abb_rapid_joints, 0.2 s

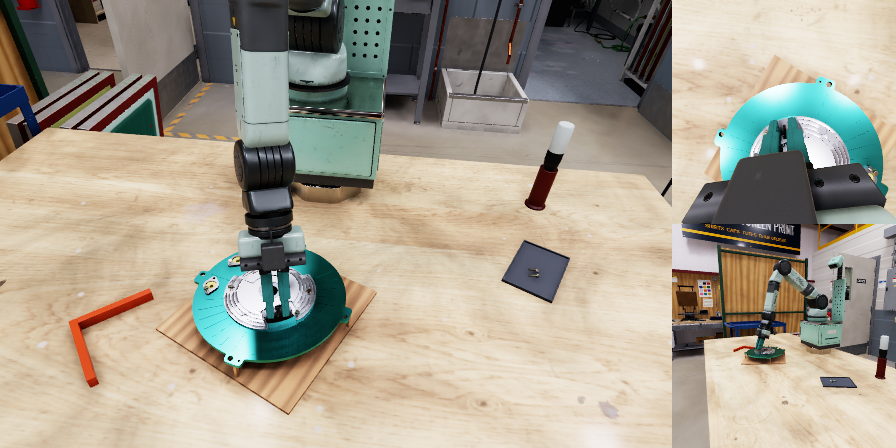R joints 3 48 1 120 -32 -12 14, 488 -14 82, 38 12 -92, 29 -96 0, 12. Camera 916 107 600, -78 -6 -62, -11 99 3
MoveAbsJ [2.7,48.2,1.5,119.5,-32.5,-12.1,14.5], vmax, fine, tool0;
g_MoveTo 12.1;

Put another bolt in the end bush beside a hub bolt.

MoveAbsJ [0.2,48.7,-2.8,123.6,-29.5,-24.4,12.1], vmax, fine, tool0;
